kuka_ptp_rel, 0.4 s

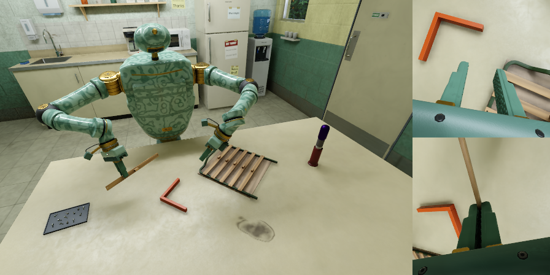R joints 85 56 -82 116 -135 80 85, 523 -208 119, 34 21 -91, -64 -66 -39, 3. L joints 97 38 -90 79 145 -88 112, 555 132 161, -16 -53 -83, -79 58 -21, 34. Torso joints 257. Base. Camera 1198 -11 692, -81 19 -55, 25 97 -3

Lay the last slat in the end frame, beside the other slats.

R: PTP_REL {A1 -0.55, A2 -8.58, A3 2.27, A4 -5.21, A5 1.16, A6 -11.64, A7 -11.29}
R: GRIP(4.1)
L: PTP_REL {A1 -4.09, A2 -8.36, A3 3.42, A4 -3.14, A5 4.05, A6 9.95, A7 -0.04}
SET_torso({t1 1.7})
